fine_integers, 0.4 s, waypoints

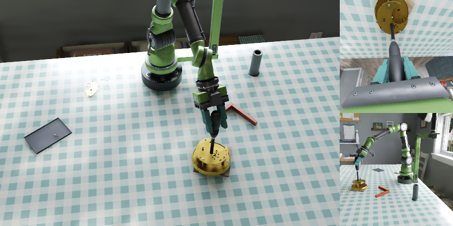R 459 128 981, 55 16 -82, -28 96 0, 39. Camera 1229 -98 1974, -64 7 -76, 11 99 0
45941,12849,98057,-3619,25114,1148,3915

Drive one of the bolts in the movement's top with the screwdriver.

45965,12827,97870,-3608,25149,1158,2915
